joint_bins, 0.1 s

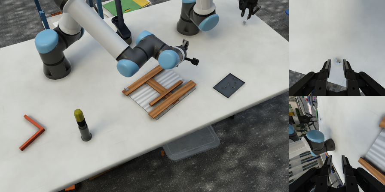R joints 30 27 93 103 35 -11, 406 160 187, -55 64 -54, 24 -50 -83, 25. L joints -90 -12 141 128 90 23, 198 735 92, 1 -1 -100, -92 -39 0, 32. Camera 1210 -422 1073, -56 26 -78, 43 90 -1

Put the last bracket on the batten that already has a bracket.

128 128 128 128 128 128 75 127 130 129 130 128 127 95
